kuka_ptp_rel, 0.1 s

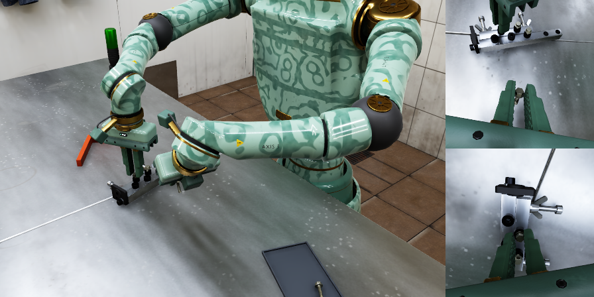R joints 90 5 -86 57 -134 103 167, 601 -31 53, -1 0 -100, 54 -84 -1, 13. L joints 83 35 -75 72 139 -89 134, 577 119 103, -15 -64 -75, -98 21 1, 13. Torso joints 238. Base. Camera 951 760 613, -52 -68 -51, -79 61 0

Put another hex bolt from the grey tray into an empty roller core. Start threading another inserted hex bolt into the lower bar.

R: PTP_REL {A1 0.61, A2 1.11, A3 -0.11, A4 1.88, A5 0.16, A6 0.31, A7 -0.89}
L: PTP_REL {A1 -2.70, A2 -1.62, A3 1.98, A4 -0.80, A5 -0.85, A6 5.71, A7 -1.42}
L: GRIP(7.5)
